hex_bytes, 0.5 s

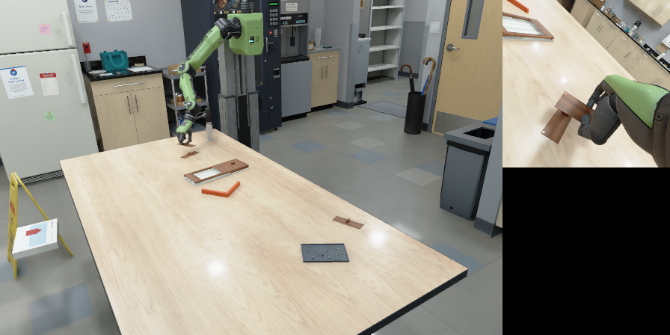R -401 725 2043, -2 100 -6, -55 -6 -84, 5, tips 17 33 106, 18 62 107, 7 45 63, -10 43 56. Base. Camera 778, -2 40 92, 100 4 0

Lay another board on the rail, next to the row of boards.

A358EF7207F57D2B9AFFF800800800800800800800800800800800800800800800
